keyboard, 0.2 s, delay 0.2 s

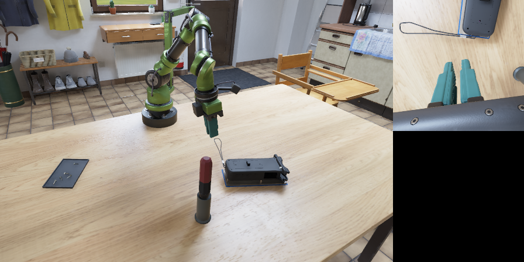R 63 411 683, 18 98 7, 38 0 -92, 12. Camera 584, 2 52 86, 100 -3 0

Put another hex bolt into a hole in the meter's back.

> a41 r12 w15 k1 q8 j1 x1
